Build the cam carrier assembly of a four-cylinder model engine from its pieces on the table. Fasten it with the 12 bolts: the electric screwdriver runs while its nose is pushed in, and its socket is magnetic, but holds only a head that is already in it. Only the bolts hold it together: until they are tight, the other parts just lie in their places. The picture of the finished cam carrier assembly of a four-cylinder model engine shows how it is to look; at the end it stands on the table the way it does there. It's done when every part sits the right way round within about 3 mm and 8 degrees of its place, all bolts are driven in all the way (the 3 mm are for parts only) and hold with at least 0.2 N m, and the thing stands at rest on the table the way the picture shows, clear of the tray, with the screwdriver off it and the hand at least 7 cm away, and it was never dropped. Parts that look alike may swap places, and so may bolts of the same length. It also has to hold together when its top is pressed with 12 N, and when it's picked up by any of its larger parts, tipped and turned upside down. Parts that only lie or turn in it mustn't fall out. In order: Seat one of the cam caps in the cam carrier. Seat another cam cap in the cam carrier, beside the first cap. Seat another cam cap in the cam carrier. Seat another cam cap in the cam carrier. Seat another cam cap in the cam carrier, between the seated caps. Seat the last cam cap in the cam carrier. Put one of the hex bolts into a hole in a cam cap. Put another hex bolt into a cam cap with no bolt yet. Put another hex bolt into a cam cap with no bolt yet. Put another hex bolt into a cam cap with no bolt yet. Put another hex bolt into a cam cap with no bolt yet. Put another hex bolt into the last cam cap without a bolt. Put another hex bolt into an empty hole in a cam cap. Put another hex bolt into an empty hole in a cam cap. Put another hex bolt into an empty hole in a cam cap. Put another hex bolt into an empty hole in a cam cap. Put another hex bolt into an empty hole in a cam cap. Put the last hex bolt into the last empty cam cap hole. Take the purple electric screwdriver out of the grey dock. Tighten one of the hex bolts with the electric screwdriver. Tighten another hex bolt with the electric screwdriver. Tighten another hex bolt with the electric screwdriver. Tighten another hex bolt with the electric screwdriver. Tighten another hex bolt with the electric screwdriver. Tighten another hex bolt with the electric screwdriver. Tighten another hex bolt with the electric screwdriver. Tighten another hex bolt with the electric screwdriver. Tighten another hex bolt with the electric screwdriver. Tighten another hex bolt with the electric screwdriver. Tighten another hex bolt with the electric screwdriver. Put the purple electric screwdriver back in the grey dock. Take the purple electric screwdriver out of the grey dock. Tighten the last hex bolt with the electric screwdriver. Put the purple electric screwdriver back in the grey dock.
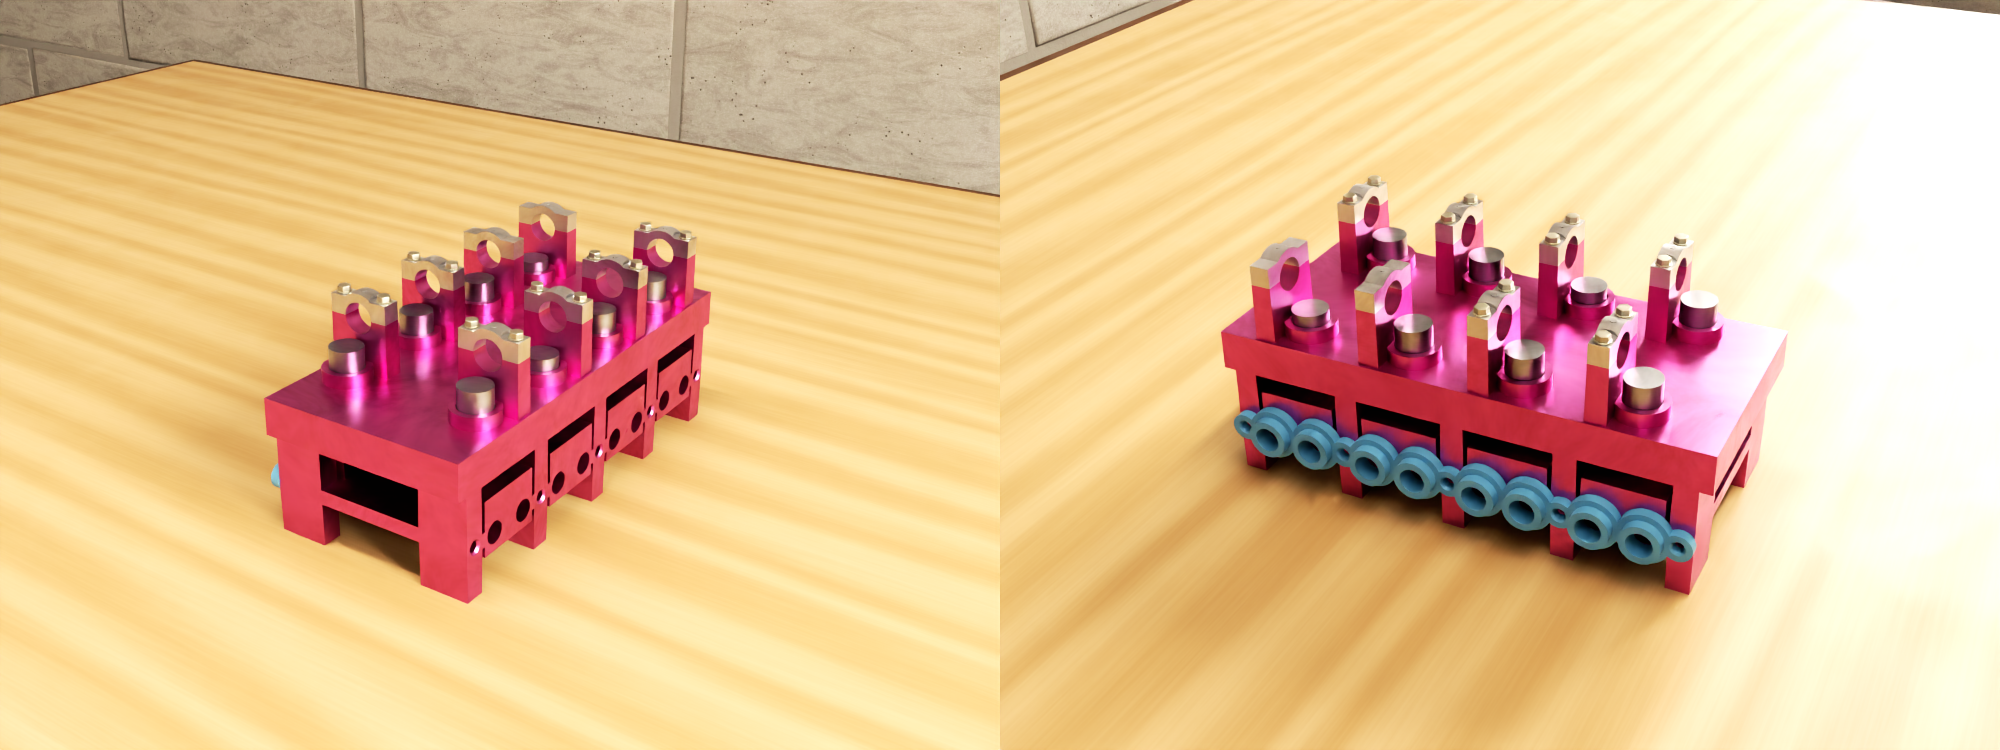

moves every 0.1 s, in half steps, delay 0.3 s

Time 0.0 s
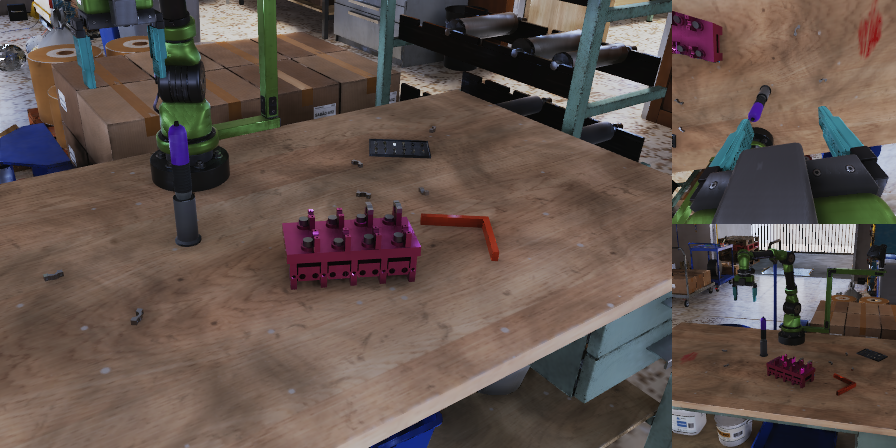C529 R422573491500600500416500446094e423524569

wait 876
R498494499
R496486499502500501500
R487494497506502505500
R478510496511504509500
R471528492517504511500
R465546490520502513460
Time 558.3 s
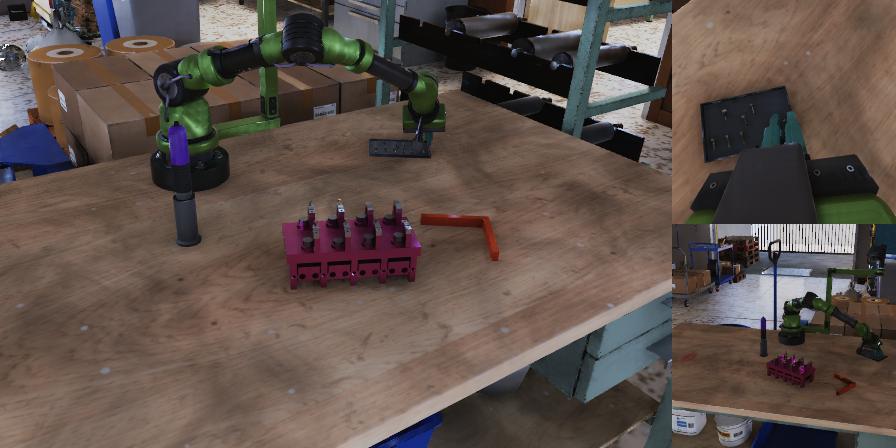C529 R557648618516576563599490488010e487571548

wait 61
R500504500500498500500
R500508500500496500500
R500510500
R500508500500498500500
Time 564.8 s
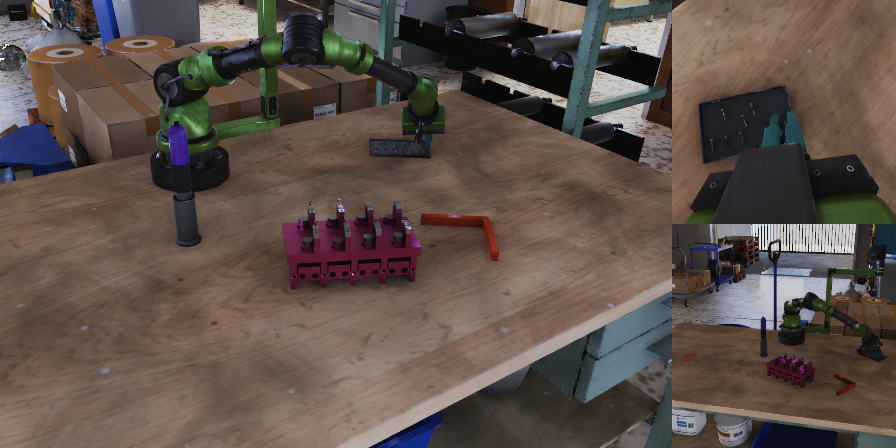C529 R557649618515576563599490488010e487572548

R500508500
R500506500
hold
R501502498
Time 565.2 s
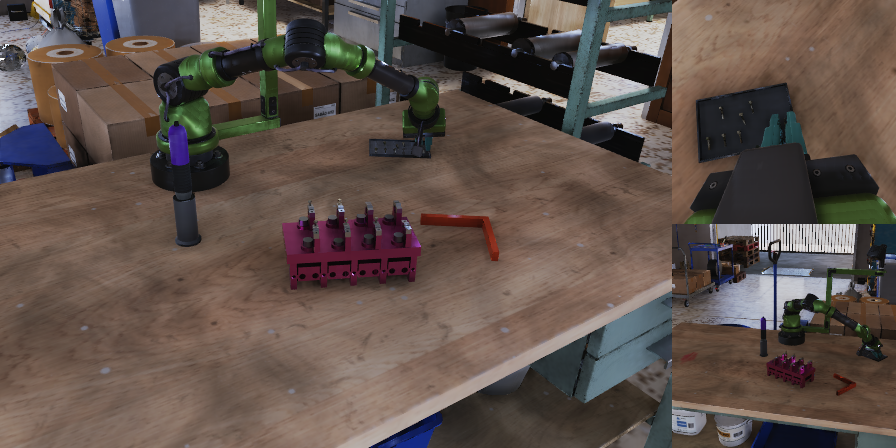C529 R557651619514576563599490490010e488573548

hold
R500502500
hold
hold
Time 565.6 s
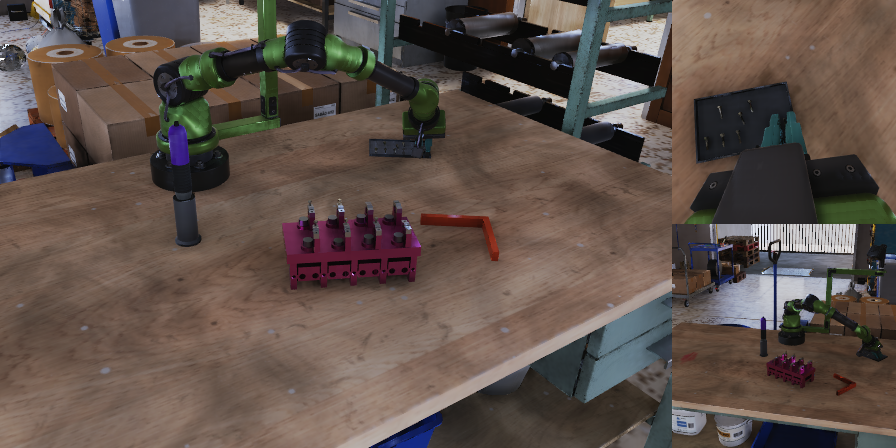C529 R557652618514576563599490490010e488574548

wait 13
R500500500500500500490
hold
hold
hold
hold
hold
hold
hold
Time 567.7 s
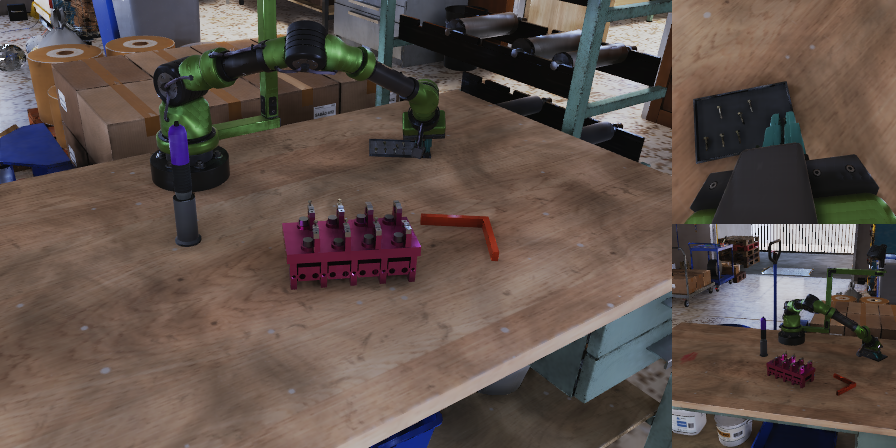C529 R557652618514576563599490490006e488574548

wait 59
R500498500
R500488500
R498476499
R499466494
R500460484498500499500
R498456463487498497500
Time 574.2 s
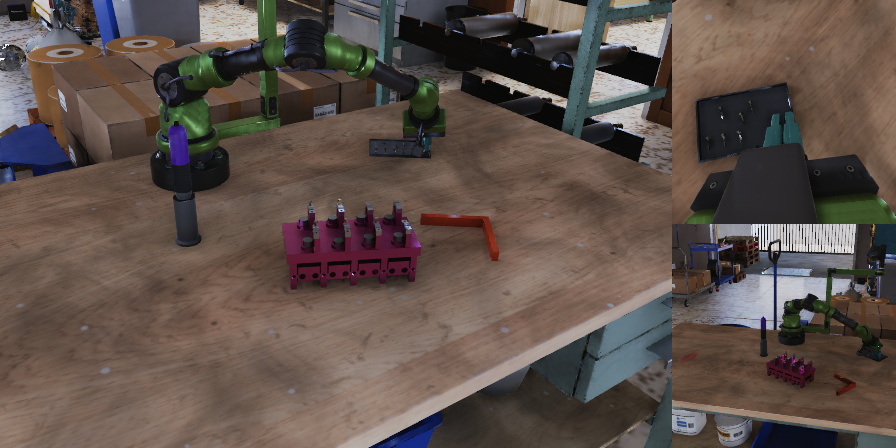C529 R557649618514576563599490490006e487572548

R494454442474496497500
R492454420467496497500
R490456406462494496500
R489460397462494496500
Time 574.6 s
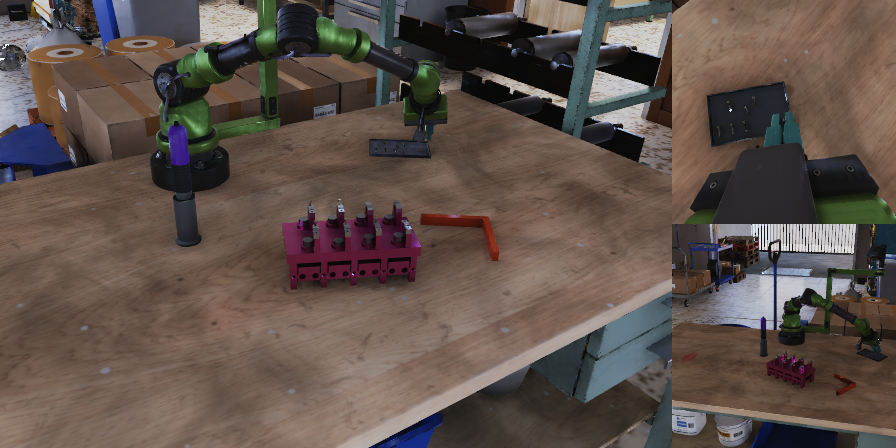C529 R556640611515582555599487492006e483563549

R490464393464496497500
R487466391464496497500
R484468391463496499500
R482472390464498500500
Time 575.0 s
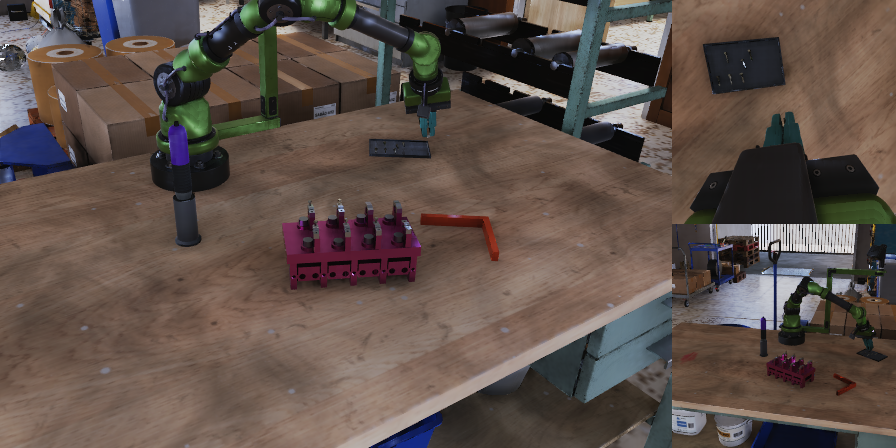C529 R554631589516593532599483500006e474551551

R481474388466498499500
R479476390466498499500
R479476390466498501500
R478478389466500501500
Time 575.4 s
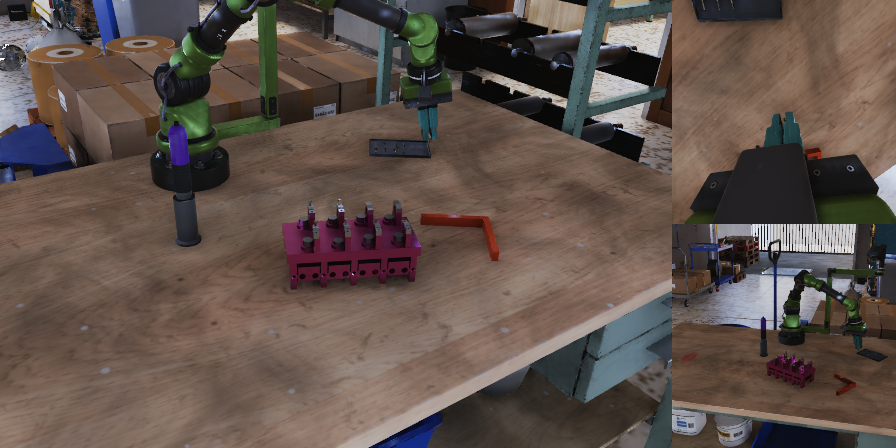C529 R550623562518598504598482508006e467544553

R476478388466500501500
R473480388466500501500
R471482388468500503500
R469488390468502503500
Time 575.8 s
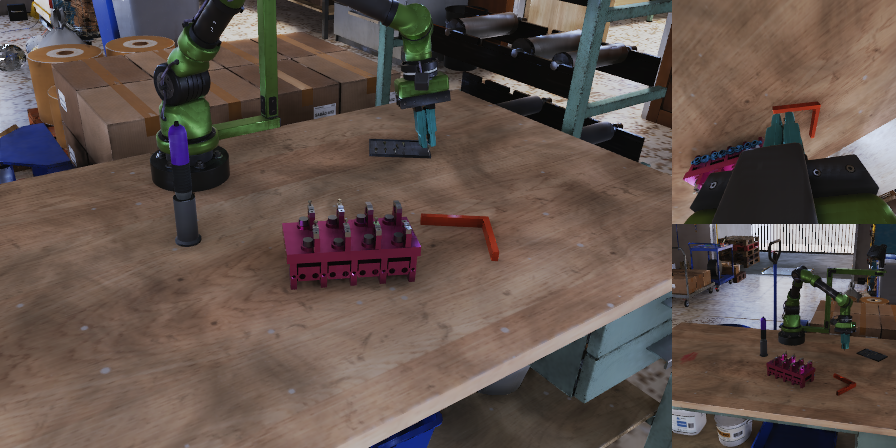C529 R546619541517597482598485512006e462540554

R468490391466502504500
R467492390466502504500
R467496390466504504500
R469504400466504504500e503506487
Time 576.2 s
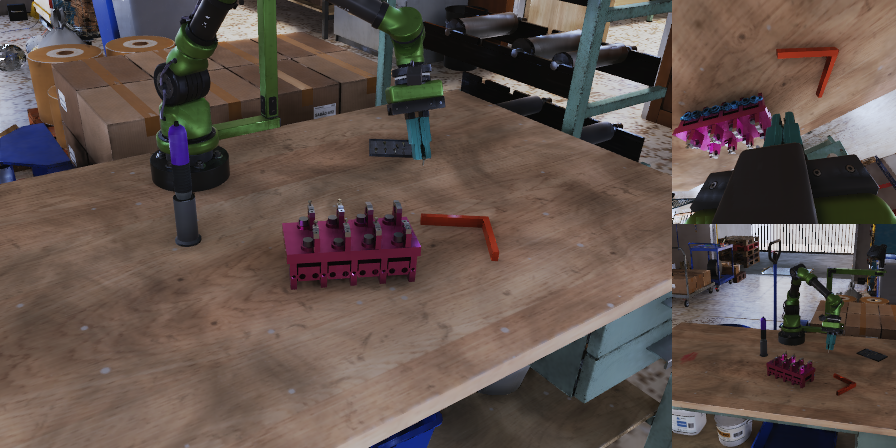C529 R539616516515590459598490514006e459538554

R472512415471504505500
R478520434479504504500
R486524456485502503500
R493526477
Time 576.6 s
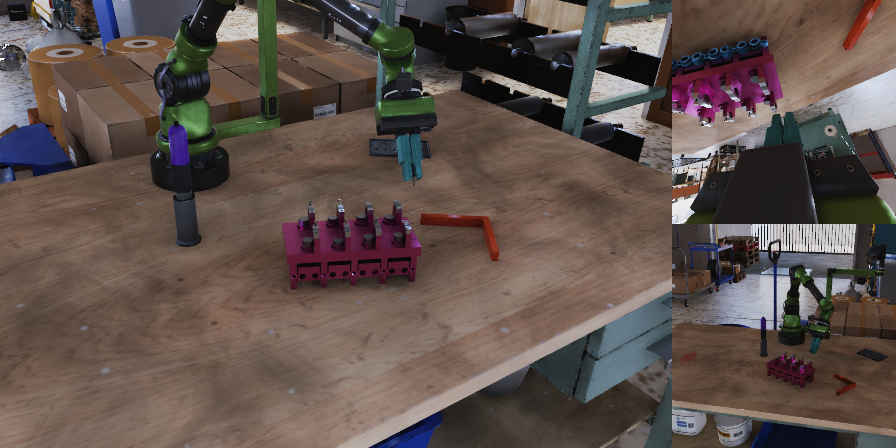C529 R532617494510578438599497513006e459539551

R496526492497500500500
R498522499
R500518500
R500512500
